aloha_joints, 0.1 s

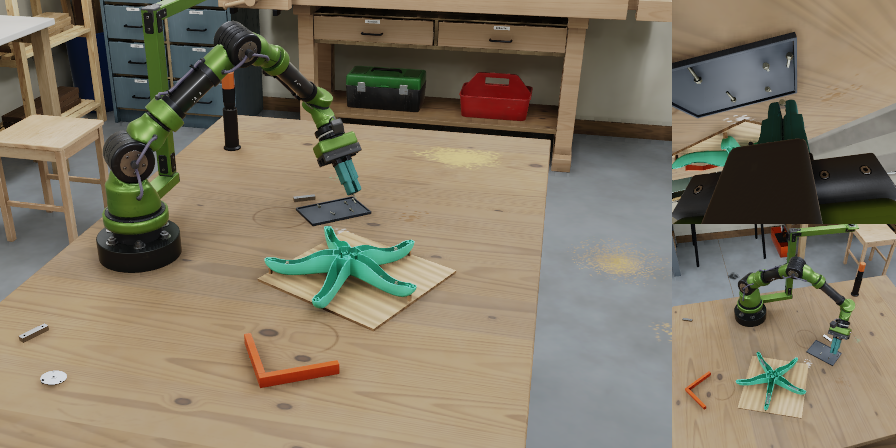R joints -41 47 21 88 -82 80 -63, 378 321 53, 48 -36 -80, 72 68 12, 6. Camera 789 -1380 809, -23 87 -44, 97 25 -1
[-0.715, 0.816, 0.375, 1.532, -1.427, 1.390, -1.102, 0.06]

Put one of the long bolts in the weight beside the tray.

[-0.613, 0.779, 0.463, 1.570, -1.308, 1.303, -1.116, 0.00]
